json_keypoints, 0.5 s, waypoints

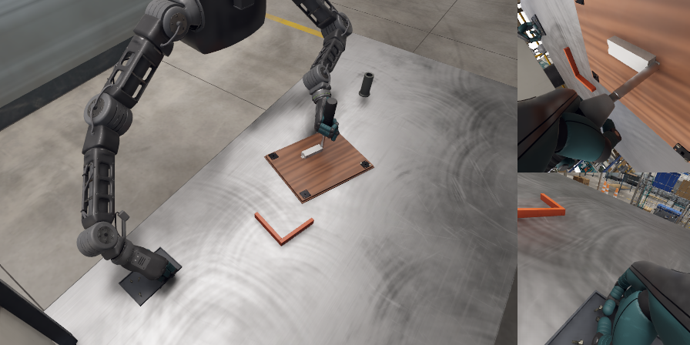R 428 -656 5, -8 25 -96, 95 31 0, 0, tips 18 37 104, 19 57 106, 7 44 70, -10 40 63. L 533 20 119, 96 8 -27, 2 94 34, 0, tips 36 -64 102, 20 -34 73, 6 -34 72, -9 -30 68. Base. Camera 936 -801 962, -45 47 -76, 72 69 0
{"right": {"points": [437.5, -686.6, 121.0, 418.7, -659.3, 5.3, 437.8, -653.2, 5.3], "thumb": [18.2, 37.0, 104.2], "index": [19.0, 56.8, 105.7], "middle": [6.6, 43.9, 70.2], "ring": [-9.9, 40.1, 62.6]}, "left": {"points": [418.2, 11.1, 152.1, 533.5, 29.8, 122.7, 533.1, 10.9, 116.0], "thumb": [36.5, -63.5, 102.2], "index": [19.5, -34.5, 72.9], "middle": [5.5, -34.1, 71.8], "ring": [-8.9, -29.7, 68.0]}, "base": [0.0, 0.0, 0.000]}

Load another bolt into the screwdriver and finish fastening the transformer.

{"right": {"points": [436.6, -685.5, 111.0, 416.8, -658.8, -4.8, 436.9, -652.3, -4.8], "thumb": [17.2, 34.4, 106.2], "index": [18.0, 59.5, 107.5], "middle": [6.6, 42.4, 73.1], "ring": [-9.9, 40.1, 66.1]}, "left": {"points": [416.0, 11.1, 145.4, 531.5, 30.1, 117.2, 531.3, 11.3, 110.5], "thumb": [34.4, -74.1, 96.1], "index": [20.5, -43.4, 54.8], "middle": [6.2, -44.1, 52.8], "ring": [-9.3, -41.7, 47.5]}}
